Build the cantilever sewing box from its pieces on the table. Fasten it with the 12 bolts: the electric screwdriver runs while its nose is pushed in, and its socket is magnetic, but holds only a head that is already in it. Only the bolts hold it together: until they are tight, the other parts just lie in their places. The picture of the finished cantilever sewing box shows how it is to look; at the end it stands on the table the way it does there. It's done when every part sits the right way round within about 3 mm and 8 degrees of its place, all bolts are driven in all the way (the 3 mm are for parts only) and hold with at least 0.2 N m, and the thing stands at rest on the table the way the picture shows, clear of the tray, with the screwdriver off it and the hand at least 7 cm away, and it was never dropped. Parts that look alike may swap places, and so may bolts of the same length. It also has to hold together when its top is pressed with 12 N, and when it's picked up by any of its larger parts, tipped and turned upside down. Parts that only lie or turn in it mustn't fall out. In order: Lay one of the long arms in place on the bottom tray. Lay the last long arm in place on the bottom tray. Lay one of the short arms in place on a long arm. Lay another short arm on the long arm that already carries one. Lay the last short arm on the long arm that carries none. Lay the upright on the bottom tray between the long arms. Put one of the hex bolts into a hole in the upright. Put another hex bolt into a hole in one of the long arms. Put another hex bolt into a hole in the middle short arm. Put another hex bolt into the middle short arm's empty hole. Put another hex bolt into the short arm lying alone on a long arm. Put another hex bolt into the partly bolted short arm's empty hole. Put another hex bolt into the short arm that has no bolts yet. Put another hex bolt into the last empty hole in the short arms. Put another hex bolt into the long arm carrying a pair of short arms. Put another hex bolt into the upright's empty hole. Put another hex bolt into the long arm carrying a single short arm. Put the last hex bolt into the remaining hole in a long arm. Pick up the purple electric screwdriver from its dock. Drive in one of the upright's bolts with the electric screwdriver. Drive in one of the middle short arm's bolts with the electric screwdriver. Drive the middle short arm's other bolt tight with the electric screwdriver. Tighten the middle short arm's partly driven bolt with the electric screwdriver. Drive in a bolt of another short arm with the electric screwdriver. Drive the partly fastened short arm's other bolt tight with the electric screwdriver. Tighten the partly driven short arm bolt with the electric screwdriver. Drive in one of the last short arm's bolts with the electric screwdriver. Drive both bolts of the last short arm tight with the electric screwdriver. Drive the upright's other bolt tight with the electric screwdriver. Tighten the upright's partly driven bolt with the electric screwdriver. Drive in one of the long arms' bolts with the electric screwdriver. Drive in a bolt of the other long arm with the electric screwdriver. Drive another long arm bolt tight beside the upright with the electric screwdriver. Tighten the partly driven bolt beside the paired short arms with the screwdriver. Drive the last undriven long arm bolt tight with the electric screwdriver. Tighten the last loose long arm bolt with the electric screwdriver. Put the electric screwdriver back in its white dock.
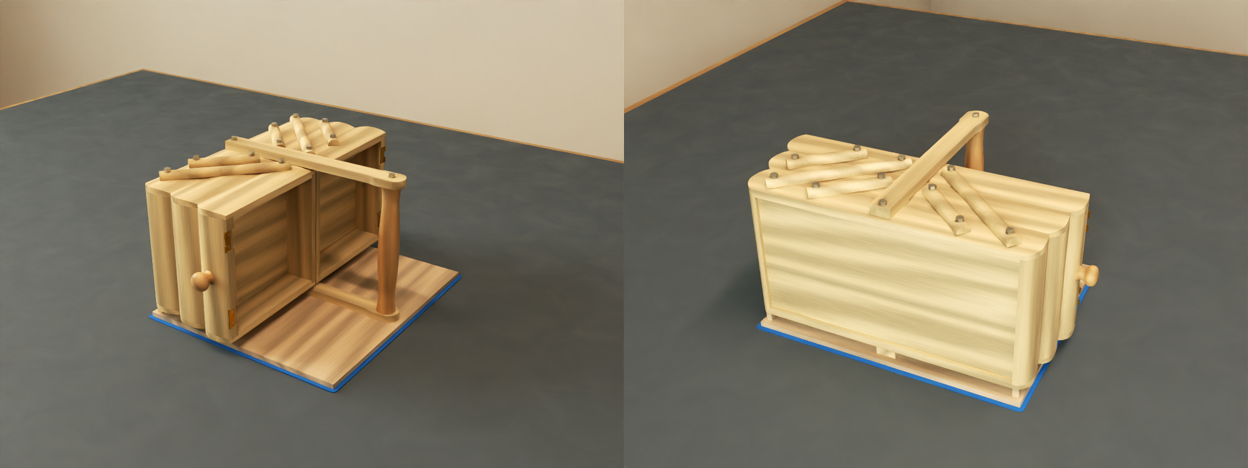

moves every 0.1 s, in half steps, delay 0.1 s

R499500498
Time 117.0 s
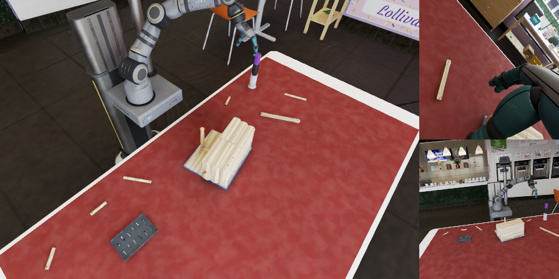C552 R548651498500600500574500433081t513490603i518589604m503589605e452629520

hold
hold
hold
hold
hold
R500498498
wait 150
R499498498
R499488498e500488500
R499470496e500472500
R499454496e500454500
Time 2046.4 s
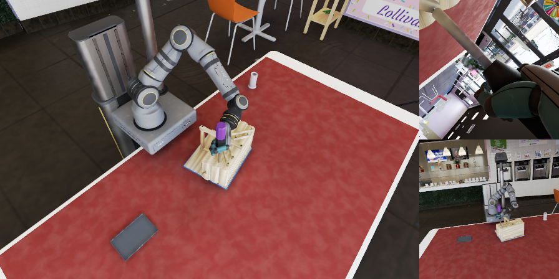C552 R505672374412513454547509412000t531555586i516528562m505528561e483621463

R500506498
hold
hold
hold
hold
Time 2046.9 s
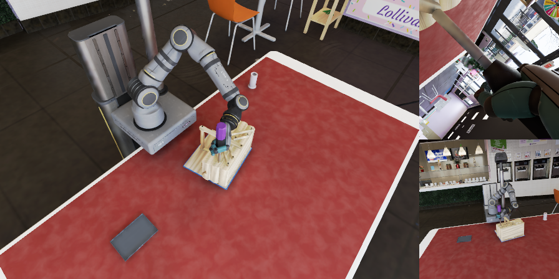C552 R505672374412513454547509412000t531555586i516528562m505528561e483622463

R499504498
hold
hold
hold
R499506498
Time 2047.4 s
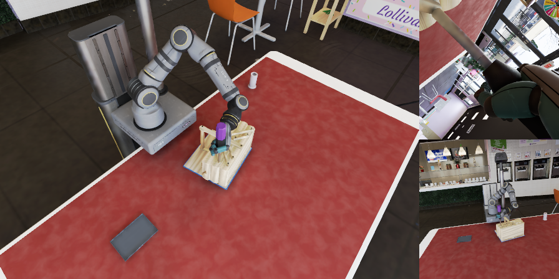C552 R505672374412513454547509412000t531555586i516528562m505528561e483622463

hold
hold
hold
hold
Rt497507496
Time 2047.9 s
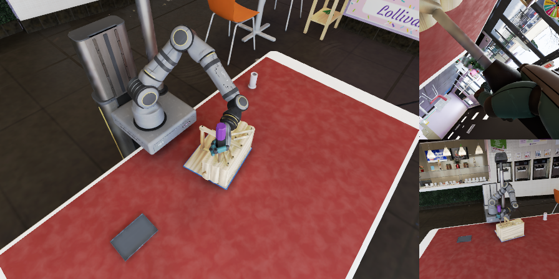C552 R505672374412513454547509412000t531555586i516529562m505528561e483622463

hold
hold
hold
hold
hold
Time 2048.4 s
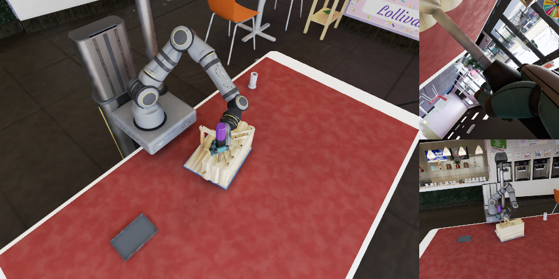C552 R505672374412513454547509412000t531555586i516529562m505528561e483622463

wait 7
Rm500509485
hold
hold
hold
hold
Rt498508495
hold
hold
hold
hold
hold
hold
R499500498
R500496498
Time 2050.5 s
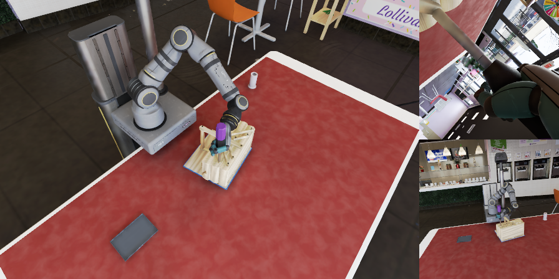C552 R505672374412513454547509412000t531555586i516529562m504528561e483622463

R502494500
R502496500
R502496499m500510486
R500496498
R500494498
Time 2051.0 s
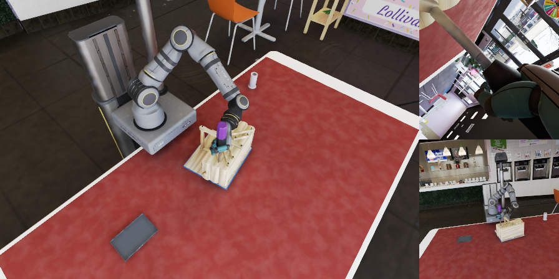C552 R506671374412512454547509412000t531555586i516528562m504528561e483622463

hold
R499490498
R499488498
R497482503
R495476513
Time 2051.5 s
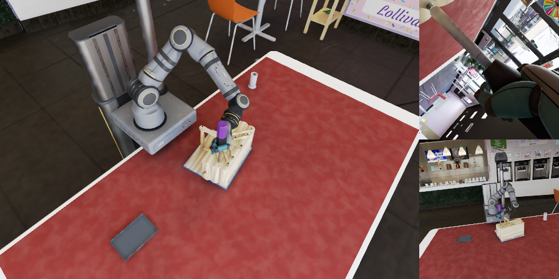C552 R506670374412512454547509412000t531555586i516528562m504528561e483621463

R490478535
R487486556
R485494562
R488498553m501510486
R492498533
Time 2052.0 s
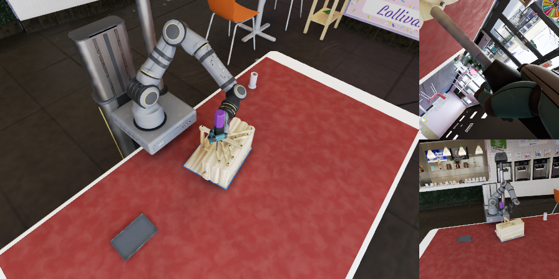C552 R504666384412512454548509412000t531555586i516529562m504528561e476617466

hold
hold
hold
R499500498m500510486
hold
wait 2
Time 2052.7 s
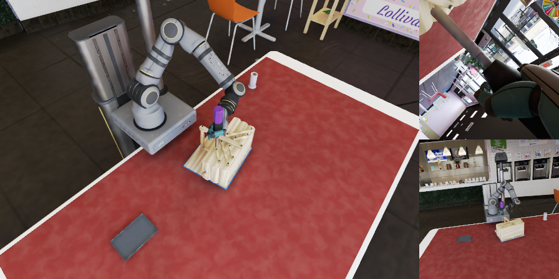C552 R503667387412512454547509412000t531555586i516529561m505528561e474616467

hold
Ri501508481
hold
Rt497507496m499510486
hold
hold
hold
hold
hold
hold
hold
Rt497507495m501510487
hold
Ri502508481
hold
hold
hold
hold
hold
hold
Rt498506497m500510486
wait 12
R499504498m499509486
R498510500
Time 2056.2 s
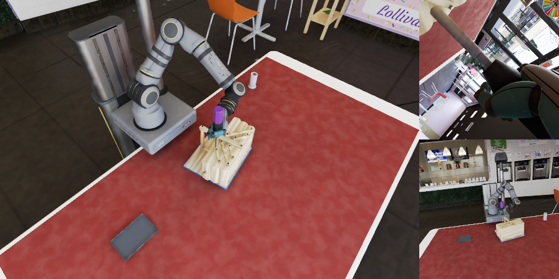C552 R503667387412512454547509412000t531555586i516529562m505528561e474616467

R498514500
R500514500t497507495
R500510498
R500508498
R499506498m500510486
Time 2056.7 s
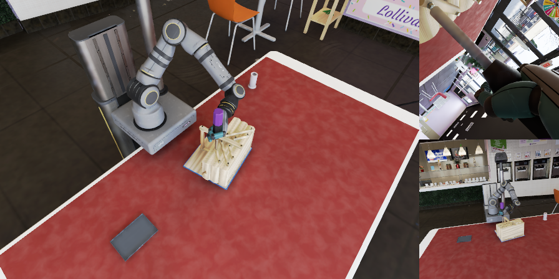C552 R503670387412511454547509412000t531555585i516529562m504528561e476618467

R499504498
R499504498
R499504496t498506497m501509486
R499506496
R499508498
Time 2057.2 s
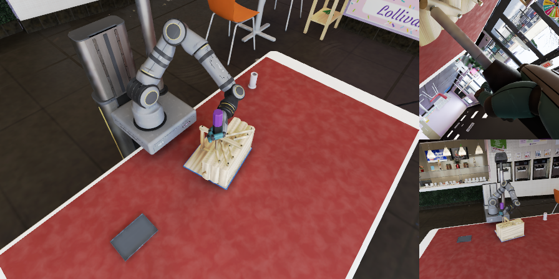C552 R503671387412512454547509412000t531555585i516529561m504528561e476618468

R499510498i501508481
R499508498
hold
R499506498
hold
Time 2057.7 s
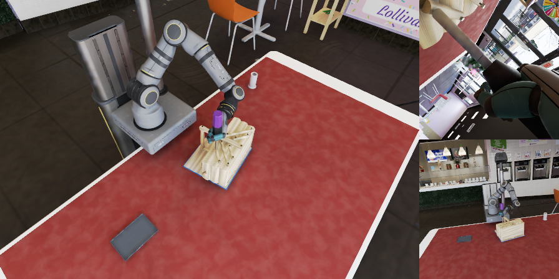C552 R503672387412513454547509412000t531555586i516529562m505528561e476618468

hold
hold
hold
Ri502508481
hold
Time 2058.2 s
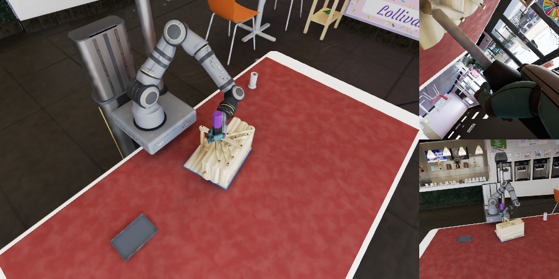C552 R503672387412513454547509412000t531555586i516529562m505528561e476618467

R499504498
hold
hold
hold
R498504500
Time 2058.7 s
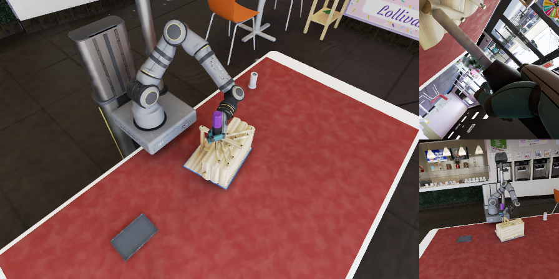C552 R503672387412513454547509412000t531555586i516529562m505528561e476618468

Rt497507496
hold
Rm500509486
hold
hold
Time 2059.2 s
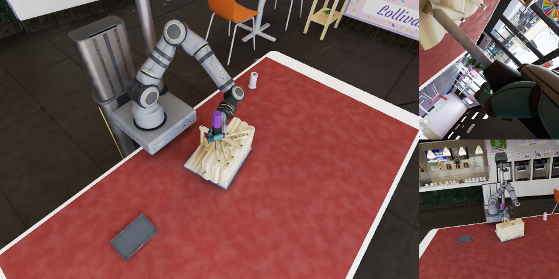C552 R503672387412513454547509412000t531555586i516529562m505528561e476618468

hold
hold
hold
hold
hold
hold
Rt498507495
hold
hold
hold
hold
hold
hold
hold
hold
hold
hold
Rt497506496
hold
hold
hold
hold
Rt498506497
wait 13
Rt497507496
hold
hold
hold
hold
hold
hold
hold
hold
Rt498507495
hold
hold
hold
hold
hold
Rt498507496
hold
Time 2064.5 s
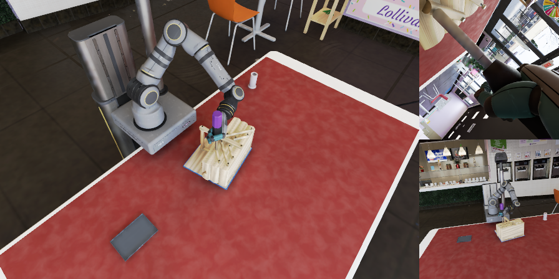C552 R503672387412513454547509412000t531555585i516529561m505528561e476618468

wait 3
Rm500509485
hold
R500500498
R500496498
R500492498t497508495
hold
R500494498m500510486
hold
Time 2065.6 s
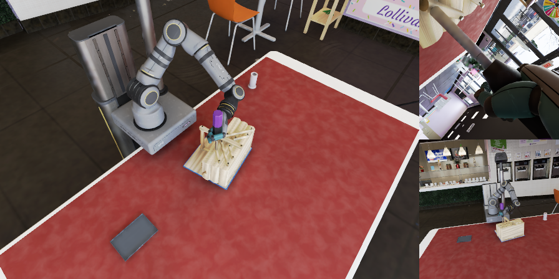C552 R503671387412512454547509412000t531555585i516529561m505528560e476618467

R500492498
hold
R500492498
R500488500
R505482503
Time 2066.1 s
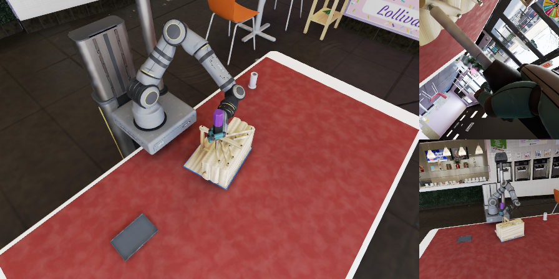C552 R503670387412512454547509412000t531555585i516529561m504528560e476618467

R515476508
R539478517
R563488529
R586496543
R601500553
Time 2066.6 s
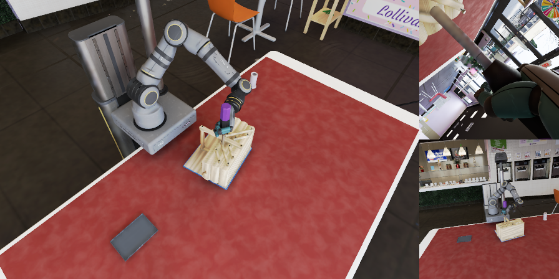C552 R511666392412512454547509412000t531555585i516529561m504528560e477619468

R605500558
R605500558
R600500555
R591500548
R573500540
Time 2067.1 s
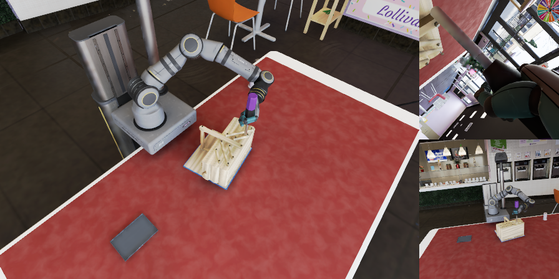C552 R535667405412512454547509412000t531555585i516529561m504528560e489632468

R554500531i501508481
R532498520
R514498510
hold
hold
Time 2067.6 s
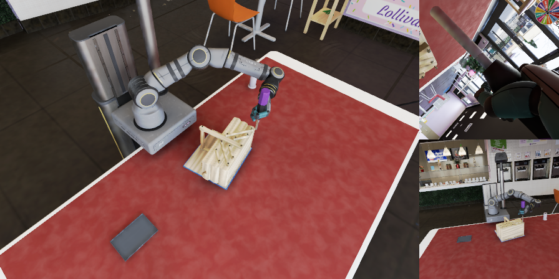C552 R545667411412512454547509412000t531555585i516529561m504528560e497642464

hold
hold
hold
hold
Ri502508481m501510487
hold
hold
hold
hold
hold
Rm500510487
hold
hold
hold
Rm499510486
hold
hold
hold
hold
hold
hold
Rm501510486
hold
Ri501508481
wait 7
Rm500509486
hold
hold
Ri502508481
hold
hold
hold
hold
hold
Rt498507496
hold
hold
Rm499510486
hold
hold
hold
hold
hold
Rm500509486
hold
Ri501508481
Rm501510486
hold
hold
hold
hold
hold
hold
R491498494
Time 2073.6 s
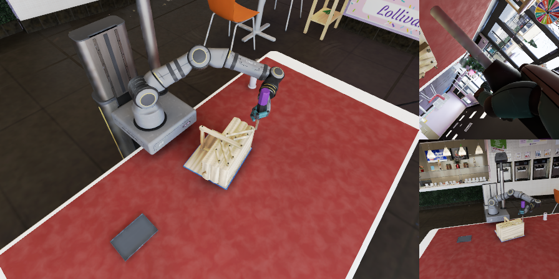C552 R544667411412512454547509412000t531555586i516529561m505528560e497642464

R480500489
R471500483
R469502482
R475502484e487486513
R482504490
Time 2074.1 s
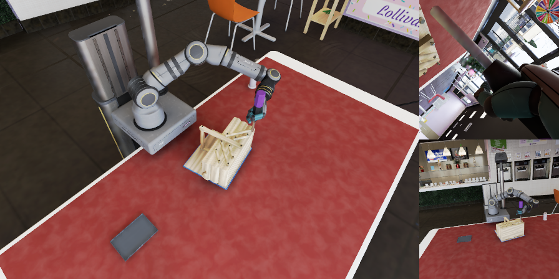C552 R540667408412511454547509412000t531555586i516529561m505528560e494638466

R491504494m500510486
R497506497i502508481
R499506498t497508495
R499506498
R497504497
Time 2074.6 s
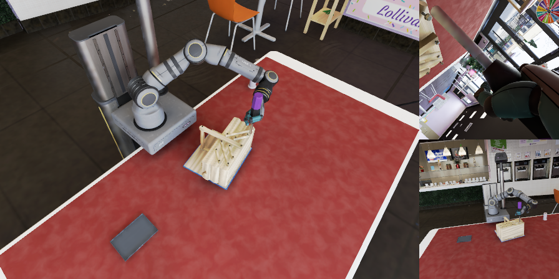C552 R538669407412511454547509412000t531555586i516529561m505528560e493638467

R497500497
R497498497
R497496497m499510486
R495496497
hold
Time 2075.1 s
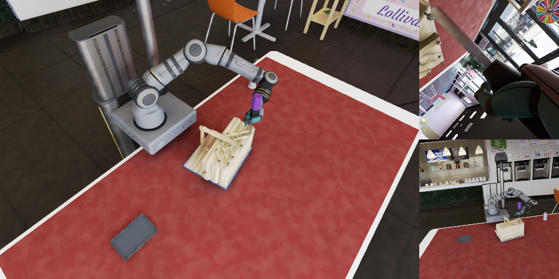C552 R538669407412512454547509412000t531555586i516529561m504528560e493637468

hold
hold
hold
R500496498i501508481m500510486
R502494499
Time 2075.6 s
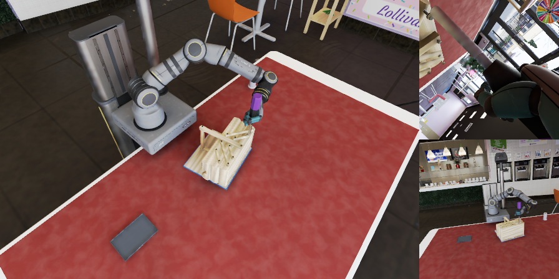C552 R537669407412512454547509412000t531555586i516529561m504528560e493637468

R502490499
R500492500m501510486
hold
hold
hold
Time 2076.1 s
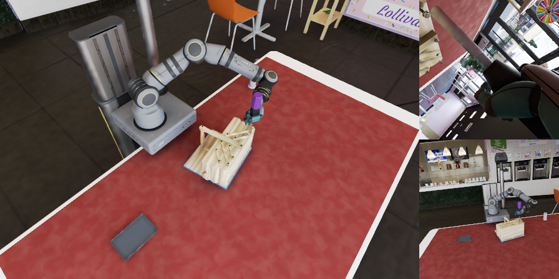C552 R538668407412512454547509412000t531555586i516529561m505528560e493637468

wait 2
Ri502508481
hold
R506494501
R519490509
R527488515
R531490518
R525494514t497507495m500510486
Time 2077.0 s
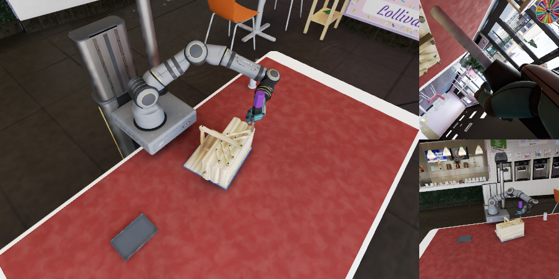C552 R541667408412512454547509412000t531555586i516529561m505528560e494639467

R514498510
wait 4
Rm499510486
hold
hold
hold
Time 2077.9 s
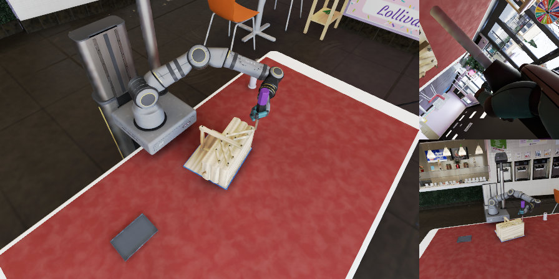C552 R544667411412512454547509412000t531555586i516529561m505528560e496642465

hold
Rt498506496
Rm500510486
Rt498506497
Rm501510486
hold
hold
hold
hold
hold
hold
hold
Ri501508481
hold
hold
Rm500510486
hold
Rt497507495
hold
hold
hold
hold
hold
Ri502508481
hold
hold
hold
Rm499510486
hold
hold
hold
hold
Rt498507496m500510486
hold
hold
Rm501510486
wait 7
R499498498
R490498491
R477498484
R464498477
R458500476
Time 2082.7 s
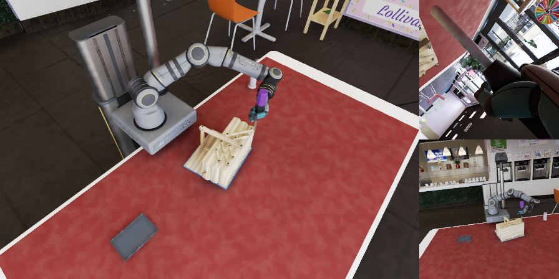C552 R542667409412511454547509412000t531555585i516529561m505528560e495640466

R464502479500500500500m500510487
R473502485
R486504490
R493504496
R499506498500500498500i501508481m499510486
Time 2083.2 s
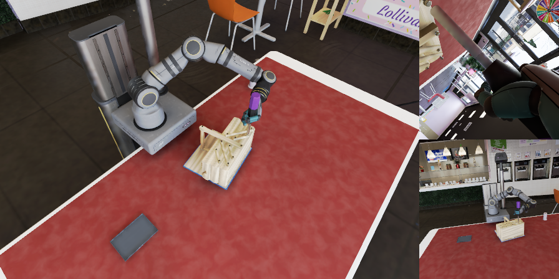C552 R535668406412511454547509412000t531555585i516529561m505528561e491635468

R500506500
hold
R499502498
hold
R499500498
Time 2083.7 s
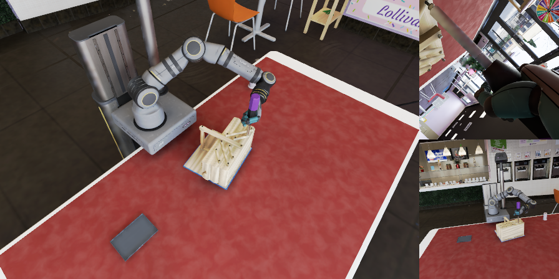C552 R535669406412511454547508412000t531555585i516529561m504528560e491635468

R499500498m500510486
hold
R497500497m501510486
hold
hold
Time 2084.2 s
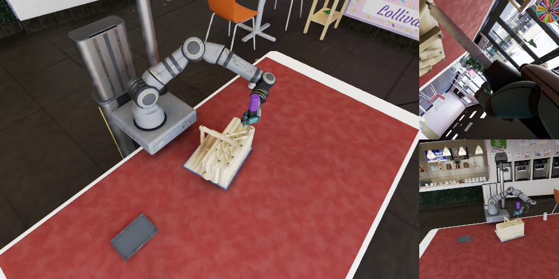C552 R535669405412512454547508412000t531555585i516529561m504528561e491635468

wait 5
Ri502508481
hold
hold
hold
R499502498
hold
R499504498
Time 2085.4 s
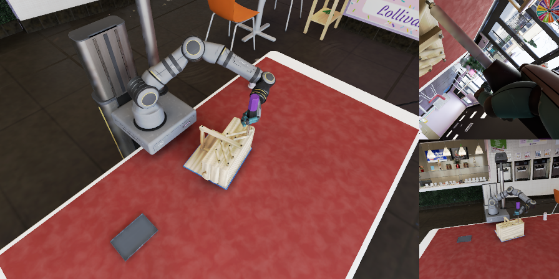C552 R535669405412512454547508412000t531555585i516529561m505528561e491635468

R499504498
R499506498
R499506498
hold
hold
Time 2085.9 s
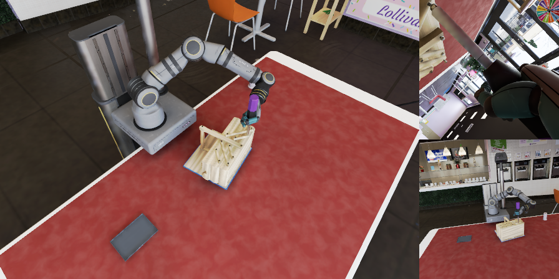C552 R535670406412513454547508412000t531555585i516529561m505528561e491635468

Rm500509486
hold
R501500496
R501498496
R501498496
R500498498
